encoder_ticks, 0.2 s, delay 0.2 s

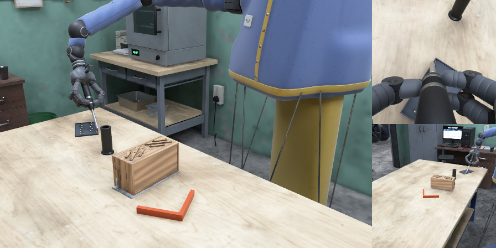R joints 94 67 -114 96 -52 35 102, 707 -403 104, -6 63 -77, 93 31 18, 18, tips 0 -25 158, 15 18 160, -15 14 161. Torso joints 701. Base. Camera 939 1100 593, -39 -85 -37, -91 41 0
3119,2805,754,3135,1456,2449,3208,18,0,-25,158,15,18,160,-15,14,161,701,0,0,2048

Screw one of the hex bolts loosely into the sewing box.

3050,2815,793,3086,1487,2525,3355,4,0,-12,151,15,5,153,-15,4,155,707,0,0,2048
